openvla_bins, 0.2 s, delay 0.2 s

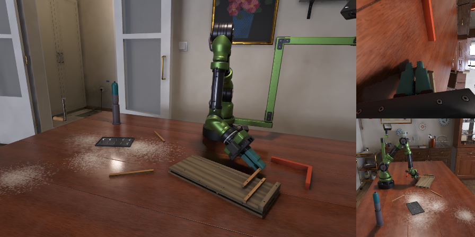R 269 158 712, 62 69 -38, 43 -70 -57, 8. Camera 371, 3 -96 -27

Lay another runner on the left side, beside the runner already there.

128 128 128 125 130 125 16
